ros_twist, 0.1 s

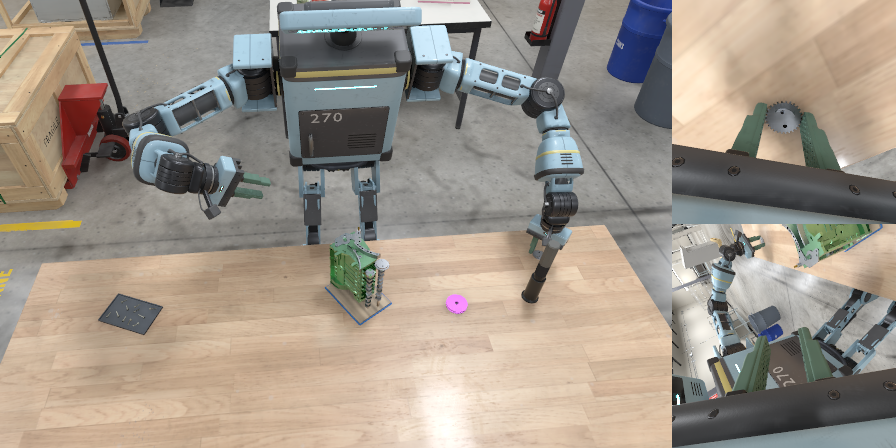R 445 -231 398, -27 82 -51, 4 -52 -86, 32. L 392 580 14, 0 0 -100, -72 -70 -1, 37. Base. Camera 1338 -128 1191, -69 6 -72, 9 100 0

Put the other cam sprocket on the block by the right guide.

right_twist: {linear: {x: -0.009, y: 0.083, z: -0.020}, angular: {x: 0.23, y: -0.73, z: 0.14}}
right_gripper: {position: 0.053}
left_twist: {linear: {x: 0.003, y: -0.021, z: 0.070}, angular: {x: -0.12, y: 0.02, z: 0.08}}
left_gripper: {position: 0.000}
cmd_vel: {linear: {x: 0.000, y: 0.000}, angular: {z: 0.00}}
